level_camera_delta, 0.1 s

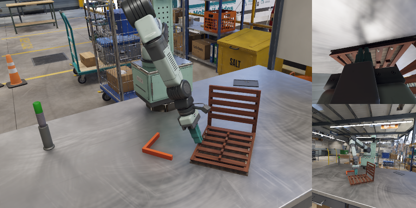R 137 620 911, 33 94 -14, 41 -1 91, 6. Camera 656, -3 44 90, 100 6 0

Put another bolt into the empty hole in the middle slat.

R499501499500500500498
